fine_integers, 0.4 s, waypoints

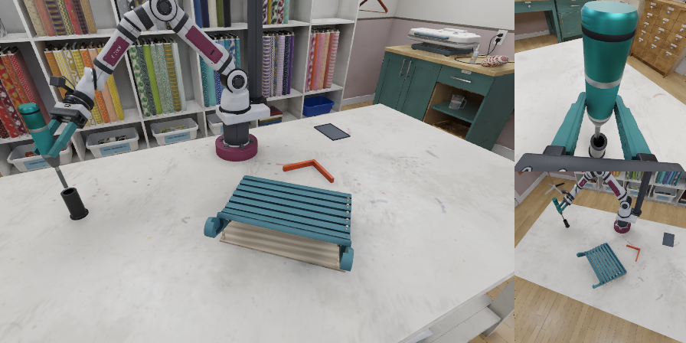R 175 -560 224, 69 -55 -47, -63 -78 0, 38. Camera 926 -336 564, -75 35 -56, 42 91 0
17524,-55993,22386,22951,-8196,13778,3835

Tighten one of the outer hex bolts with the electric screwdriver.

30411,-50889,25031,24633,-5233,15036,0
